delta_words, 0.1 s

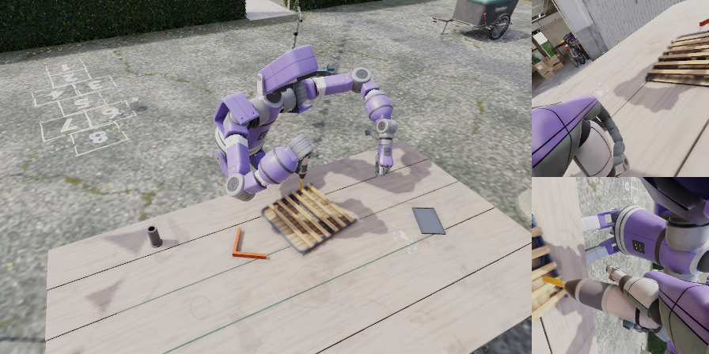R 182 814 1091, 69 63 36, -58 18 79, 0, tips 72 92 79, 21 34 81, 5 36 71, -12 43 47. L 500 988 1183, -13 99 -2, -4 1 100, 0, tips 18 -40 105, 19 -54 107, 7 -44 68, -10 -42 60. Base. Camera 1063, -1 64 76, 100 1 0

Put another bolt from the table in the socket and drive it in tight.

R right 30 up 8 near 43 tipaway 1 cw 4 tipleft 1t493503502i500499493m501501493r499503499 L left 7 up 14 away 13 cw 12 tipright 8t500498499i500502499m500500499r500500499
